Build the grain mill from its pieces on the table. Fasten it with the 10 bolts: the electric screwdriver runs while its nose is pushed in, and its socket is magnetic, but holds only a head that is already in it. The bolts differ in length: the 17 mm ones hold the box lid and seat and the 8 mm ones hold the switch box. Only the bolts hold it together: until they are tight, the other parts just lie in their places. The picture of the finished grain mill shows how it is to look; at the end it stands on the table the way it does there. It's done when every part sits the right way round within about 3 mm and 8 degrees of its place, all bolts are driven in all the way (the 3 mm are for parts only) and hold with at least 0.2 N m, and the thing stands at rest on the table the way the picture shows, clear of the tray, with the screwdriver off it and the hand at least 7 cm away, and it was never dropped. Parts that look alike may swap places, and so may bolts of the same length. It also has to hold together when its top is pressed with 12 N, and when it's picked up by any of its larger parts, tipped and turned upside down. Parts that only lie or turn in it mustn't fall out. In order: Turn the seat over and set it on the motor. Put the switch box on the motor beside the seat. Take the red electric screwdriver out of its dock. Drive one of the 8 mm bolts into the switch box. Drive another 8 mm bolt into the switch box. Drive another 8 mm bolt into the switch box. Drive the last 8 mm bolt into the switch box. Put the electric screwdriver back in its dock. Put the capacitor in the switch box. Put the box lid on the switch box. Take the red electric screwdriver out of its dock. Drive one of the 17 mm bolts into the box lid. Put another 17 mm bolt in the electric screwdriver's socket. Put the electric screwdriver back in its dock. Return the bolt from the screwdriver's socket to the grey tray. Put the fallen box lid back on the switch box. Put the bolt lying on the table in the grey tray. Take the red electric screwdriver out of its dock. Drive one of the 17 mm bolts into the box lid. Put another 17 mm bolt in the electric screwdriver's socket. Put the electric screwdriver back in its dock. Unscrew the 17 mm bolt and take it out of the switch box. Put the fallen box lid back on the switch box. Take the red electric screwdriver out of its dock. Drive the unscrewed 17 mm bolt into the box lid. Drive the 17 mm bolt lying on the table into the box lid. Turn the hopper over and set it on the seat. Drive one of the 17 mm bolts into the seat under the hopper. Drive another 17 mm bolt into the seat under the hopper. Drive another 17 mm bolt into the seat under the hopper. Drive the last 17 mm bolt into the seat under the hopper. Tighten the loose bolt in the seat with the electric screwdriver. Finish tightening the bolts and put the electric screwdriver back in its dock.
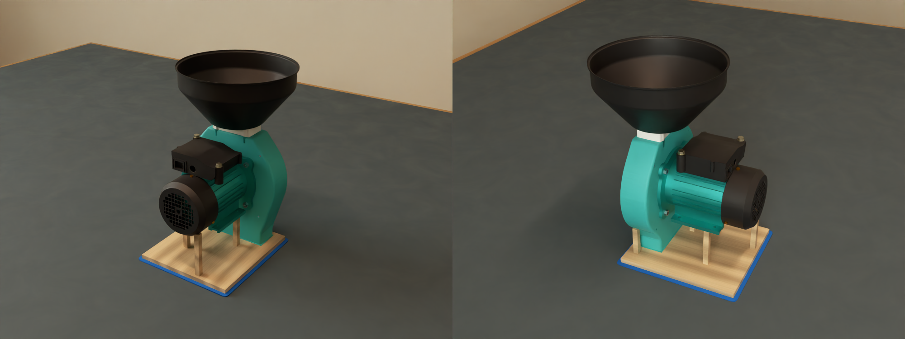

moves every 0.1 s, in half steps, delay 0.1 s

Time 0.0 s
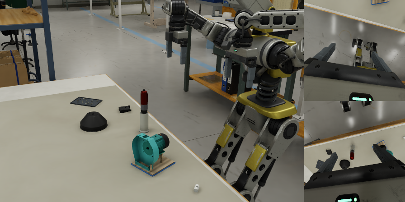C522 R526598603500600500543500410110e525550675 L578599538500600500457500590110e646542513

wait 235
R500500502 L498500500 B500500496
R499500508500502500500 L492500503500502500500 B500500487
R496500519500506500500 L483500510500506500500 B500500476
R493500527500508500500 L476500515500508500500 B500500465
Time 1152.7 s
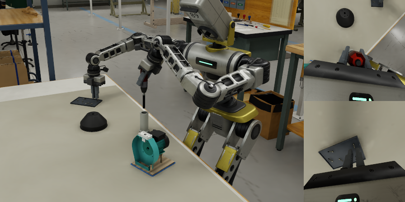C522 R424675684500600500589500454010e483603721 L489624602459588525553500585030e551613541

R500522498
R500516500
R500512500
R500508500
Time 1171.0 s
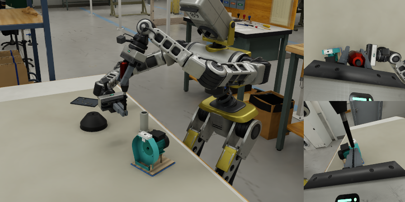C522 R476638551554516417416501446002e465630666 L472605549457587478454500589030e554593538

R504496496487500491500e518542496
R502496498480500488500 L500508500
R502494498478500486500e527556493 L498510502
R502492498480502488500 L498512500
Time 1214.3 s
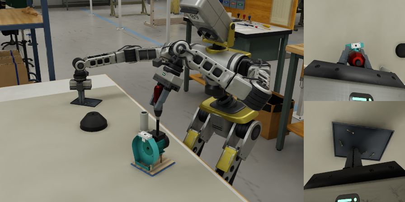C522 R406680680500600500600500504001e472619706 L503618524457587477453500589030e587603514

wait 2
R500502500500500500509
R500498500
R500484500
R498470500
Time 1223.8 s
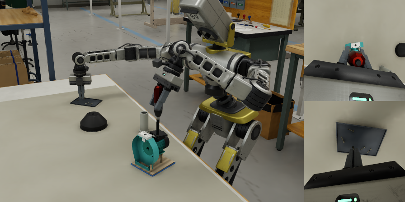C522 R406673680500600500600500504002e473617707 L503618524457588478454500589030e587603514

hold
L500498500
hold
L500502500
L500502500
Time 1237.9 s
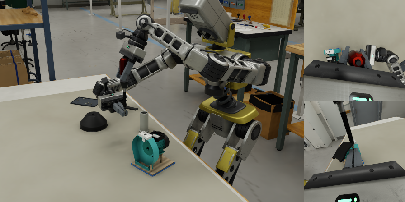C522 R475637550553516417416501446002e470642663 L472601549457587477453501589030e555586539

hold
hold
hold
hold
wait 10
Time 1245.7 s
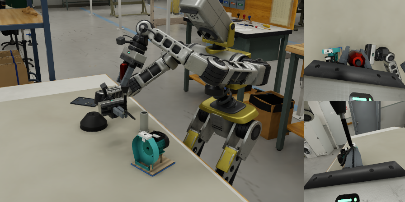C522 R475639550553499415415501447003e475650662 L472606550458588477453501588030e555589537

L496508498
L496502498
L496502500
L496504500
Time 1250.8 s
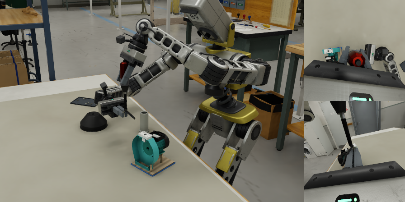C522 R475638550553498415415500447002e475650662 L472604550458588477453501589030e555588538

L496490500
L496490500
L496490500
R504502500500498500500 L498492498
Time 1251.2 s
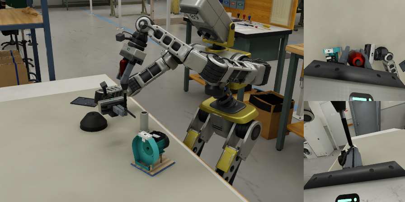C522 R475637550553497415415500447002e475650662 L472602550458588477454501589030e554587539

hold
hold
hold
hold
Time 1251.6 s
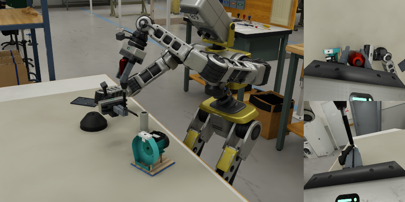C522 R476637550554496416416500446002e475650662 L471602550457587477454500589030e555587539

hold
hold
hold
hold
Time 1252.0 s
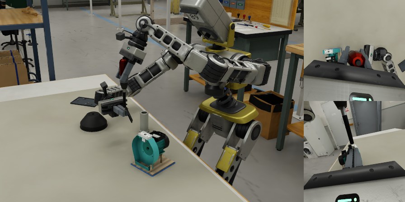C522 R476637550554497416416500446002e475650662 L471602549457587477453500589030e555587539

hold
hold
hold
hold
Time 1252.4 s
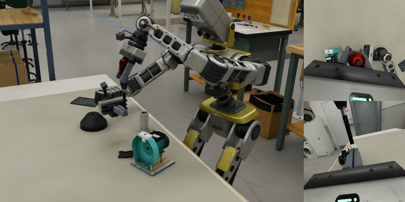C522 R476637550554497416416500446002e475650662 L471602549457587477453500589030e555587539

hold
hold
hold
hold
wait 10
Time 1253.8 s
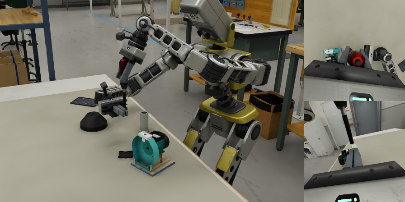C522 R476637550554497416416500446002e475650662 L471602549457587477454500589030e555587539

hold
hold
hold
hold
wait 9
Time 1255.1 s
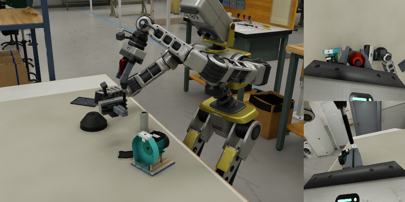C522 R476637550554497416416500446002e475650662 L471602549457587477454500589030e555587539

hold
hold
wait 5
L502502500
L502508498e505500493
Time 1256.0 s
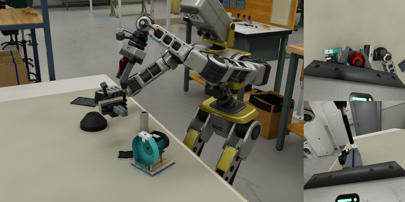C522 R476637550554497416416500446002e475650662 L471602549457587477454500589030e555587539

L502512498
L502512500
L502514500
L502512500
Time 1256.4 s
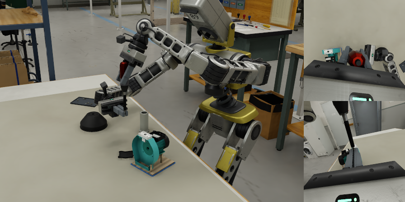C522 R476637550554497416416500446002e475650662 L472605549457587477453500589030e556589537

L500512500
L500514500
L500514500
L500512500
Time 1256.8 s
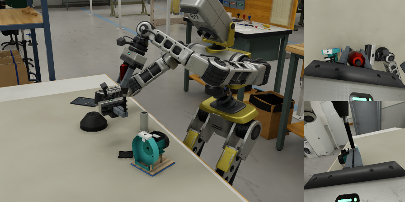C522 R476638550554498416416500446002e475650662 L472607549456587477454500589030e556590536

hold
L500506500
L500500500
L500494502
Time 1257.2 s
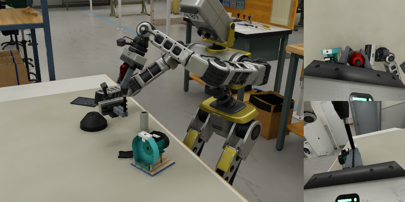C522 R476638550554497416416500446003e475650662 L472607549457587477453500588030e556590536

L500492502
hold
hold
hold
hold
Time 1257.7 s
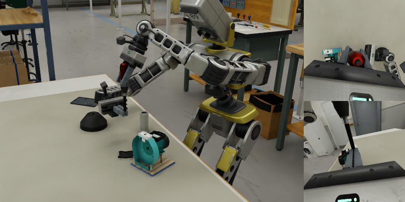C522 R476637550554497416416500446002e475650662 L472606549457587477453500589030e555589537

hold
hold
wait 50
R500500500500500500515
R500500500500500500507
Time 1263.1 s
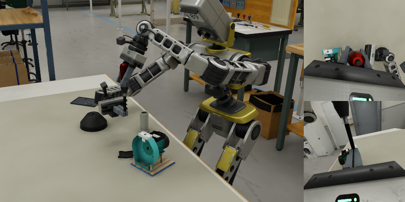C522 R476637550554497416416500446005e475650662 L472606549457587477453500589030e555589537

R500500500500500500497
L500498500
R502500500500500500497
hold
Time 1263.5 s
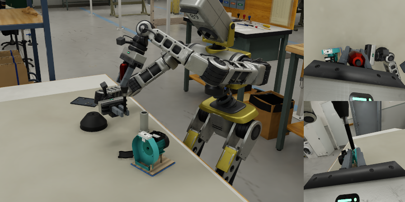C522 R476637550554497416416500446011e475650662 L472606549457587477453500589030e555589537

R500500500500500500497
hold
R500500500500500500503
hold
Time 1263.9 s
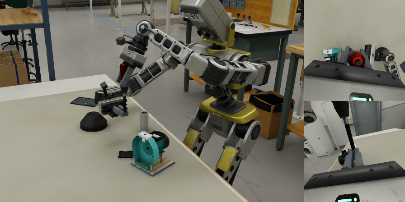C522 R476637550554497416416500446009e475650662 L472606549457587477454500589030e555589537

R500500502 L502494500
R497500506 L508492497
R490500515 L517492494
R483502528 L535498490
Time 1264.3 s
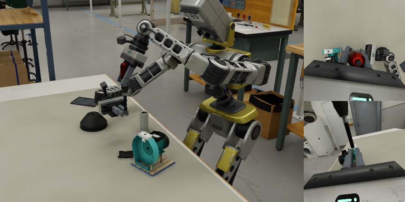C522 R475637552554497416416500446009e475650663 L473605549457587477454500589030e557589536

R478502537 L551504486
R475500541 L566512478
R476500539 L574520475e558522449
R481500530 L576524477
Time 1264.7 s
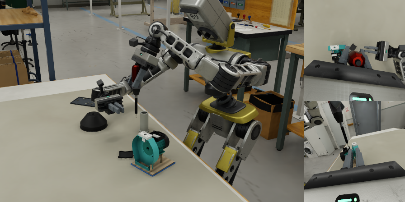C522 R469638560554497416416500446009e475649669 L487608544456587477454500589030e567593526

R488500520 L568526480
L552526484
L535524490
L518518496
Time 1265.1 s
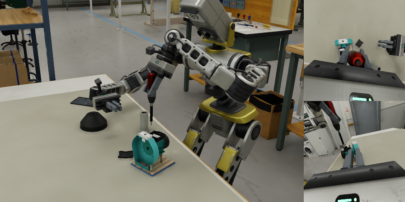C522 R468638563554497416416500446009e474649671 L499613541457587477454500589030e577599519

L508512499
hold
hold
hold
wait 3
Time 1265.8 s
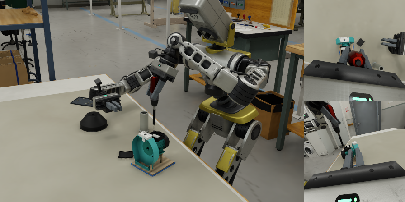C522 R468638563554497416416500446009e474649671 L500615540457587477454500589030e578600518

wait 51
L498498500
L494500499
L490502497
L487502495
L488502497
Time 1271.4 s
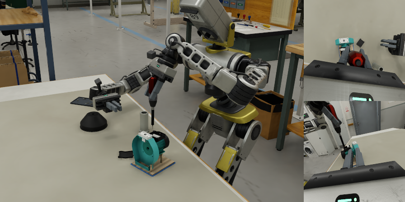C522 R468638563554497416416500446009e474649671 L498616540457587477454500589030e577600519

L494504499
L498506500500502500500
L500506500
L500504500
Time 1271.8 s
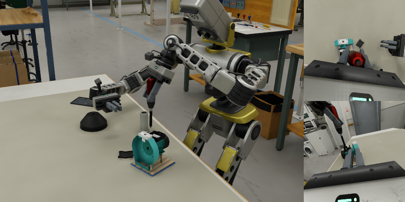C522 R468638563554497416416500446009e474649671 L497617540457587478454500589030e576601519

hold
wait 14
L502500502
L504500502
L506498501
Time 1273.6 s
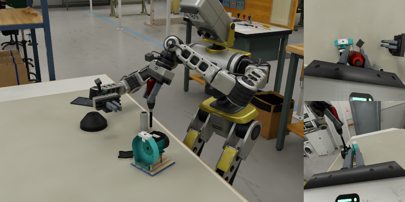C522 R468638563554497416416500446009e474649671 L497618540457587478454500589030e576601519

L506498503
L506498503
L508498501
L508498501
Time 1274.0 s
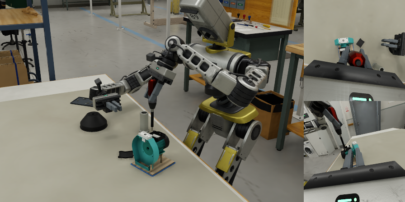C522 R468638563554497416416500446009e474649671 L499618540457587477454500589030e578601518

L506498503
L504498504
L504498502
hold
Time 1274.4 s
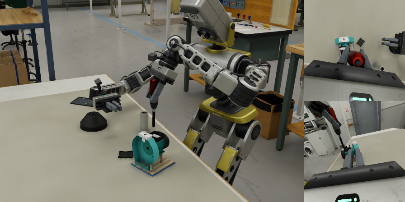C522 R468638563554497416416500446009e474649671 L500618540457587478454500589030e578601518

hold
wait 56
L500494500
L500490500
L500488500
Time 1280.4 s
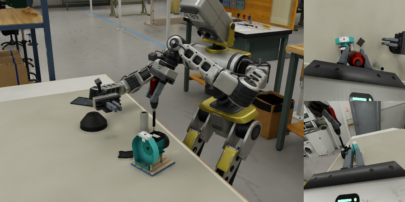C522 R468638563554497416416500446009e474649671 L500617540457587478454500589030e578601518

L500488500
L500488502
L502492502
L502496500
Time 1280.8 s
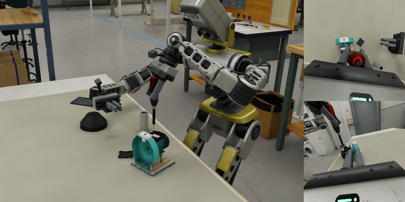C522 R468638563554497416416500446009e474649671 L500615541457587478454500589030e578600518

hold
L500498500
hold
hold
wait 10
